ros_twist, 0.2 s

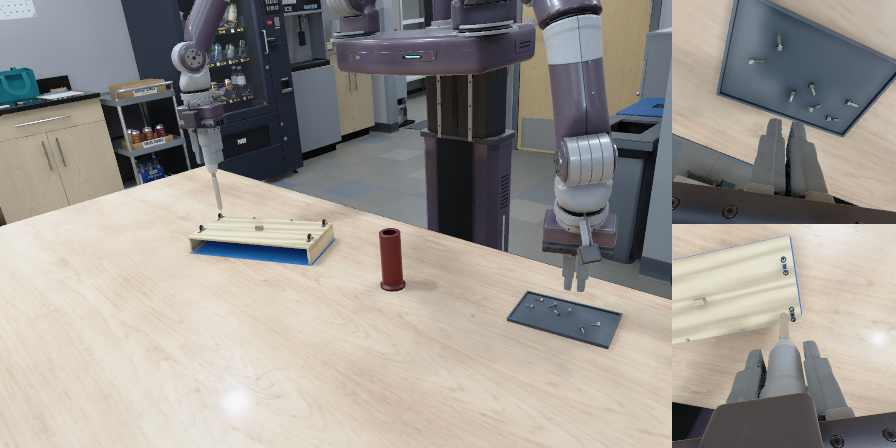R 491 -265 201, 1 1 -100, 43 -90 -1, 35. L 305 511 56, -25 -9 -96, 36 -93 0, 7. Base. Camera 1031 804 487, -59 -70 -39, -73 67 -10

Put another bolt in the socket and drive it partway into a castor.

right_twist: {linear: {x: 0.000, y: 0.000, z: 0.000}, angular: {x: 0.00, y: 0.00, z: 0.00}}
right_gripper: {position: 0.000}
left_twist: {linear: {x: 0.005, y: -0.005, z: -0.018}, angular: {x: 0.00, y: 0.01, z: -0.07}}
left_gripper: {position: 0.009}
cmd_vel: {linear: {x: 0.000, y: 0.000}, angular: {z: 0.00}}
